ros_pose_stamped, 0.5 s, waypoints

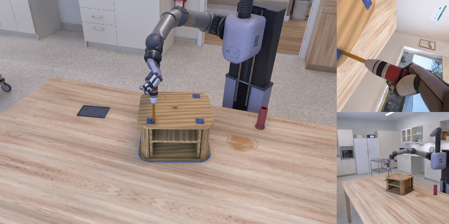R 738 32 350, 77 -6 -63, 8 100 0, 0, tips 15 43 100, 17 47 106, 4 36 100, -11 40 102. Base. Camera 1387 764 912, -60 -57 -56, -69 72 1
pose: {position: {x: 0.7377, y: 0.0324, z: 0.3500}, orientation: {x: 0.035, y: 0.902, z: -0.018, w: 0.430}}
gripper: {position: 0.0000}
thumb: {thumb_x: 0.0153, thumb_y: 0.0435, thumb_z: 0.0995}
index: {index_x: 0.0174, index_y: 0.0466, index_z: 0.1056}
middle: {middle_x: 0.0044, middle_y: 0.0358, middle_z: 0.0995}
ring: {ring_x: -0.0106, ring_y: 0.0402, ring_z: 0.1024}
base: {forward: 0.0000, left: 0.0000, turn_left: 0.000}

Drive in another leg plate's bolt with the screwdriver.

pose: {position: {x: 0.7018, y: 0.0711, z: 0.3681}, orientation: {x: -0.008, y: 0.902, z: 0.004, w: 0.432}}
thumb: {thumb_x: 0.0230, thumb_y: 0.0668, thumb_z: 0.0842}
index: {index_x: 0.0163, index_y: 0.0168, index_z: 0.0885}
middle: {middle_x: 0.0044, middle_y: 0.0356, middle_z: 0.0994}
ring: {ring_x: -0.0106, ring_y: 0.0401, ring_z: 0.1024}
base: {forward: 0.0001, left: 0.0000, turn_left: 0.000}
